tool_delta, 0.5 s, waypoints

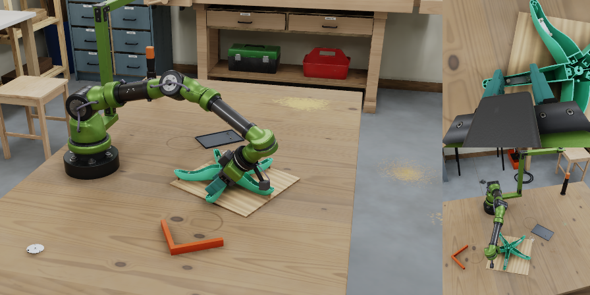R -23 758 1331, -59 74 33, 36 -13 92, 45. Camera 809, 0 44 90, 100 1 0

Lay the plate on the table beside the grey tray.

R515501485501499500539
